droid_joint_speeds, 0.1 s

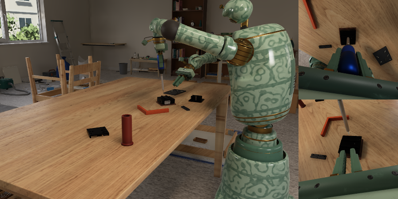R joints 87 41 -89 123 -141 43 18, 489 11 108, 34 73 -59, 91 -42 -1, 12. L joints 125 29 -99 88 -100 106 55, 545 112 236, -4 -11 -99, 51 -86 8, 34. Torso joints 210. Base. Camera -92 1522 427, 44 -87 -25, -89 -45 0

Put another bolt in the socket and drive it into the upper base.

[0.00, -0.01, 0.00, 0.00, -0.01, 0.01, 0.01, 0.89, 0.03, -0.10, -0.12, 0.22, -0.22, -0.04, 0.28, 1.00, 0.000, 0.000, 0.000, 0.00]
